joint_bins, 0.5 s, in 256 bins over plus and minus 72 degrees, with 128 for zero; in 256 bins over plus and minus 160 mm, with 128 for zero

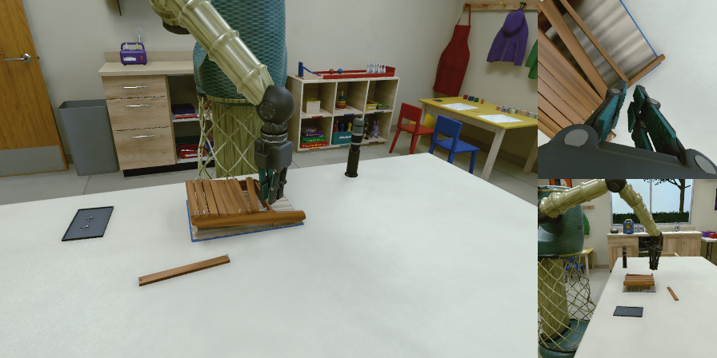R joints 109 4 41 89 123 48 104, 734 75 111, -7 0 -100, 68 73 -5, 14. Torso joints 734. Base. Camera 1463 4 517, -89 8 -45, 8 100 2

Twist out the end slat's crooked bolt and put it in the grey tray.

118 135 141 121 123 144 62 32 128 128 128 128
